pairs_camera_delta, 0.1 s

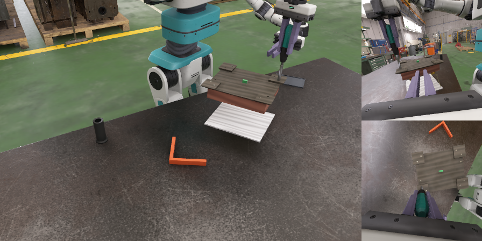R 382 -261 1161, -5 83 55, -68 -43 59, 27. L 393 -288 1372, -69 53 -49, -72 -41 56, 13. Base. Camera 802, 0 -81 -59

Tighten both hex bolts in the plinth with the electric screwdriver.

R: position x=+0 y=+0 z=+0 rotation rx=+0.3 ry=+0.0 rz=+0.0 grip=-27 | L: position x=+0 y=+0 z=+0 rotation rx=+0.1 ry=+0.0 rz=+0.1 | base forward=+0 left=+0 turn_left=+0.0
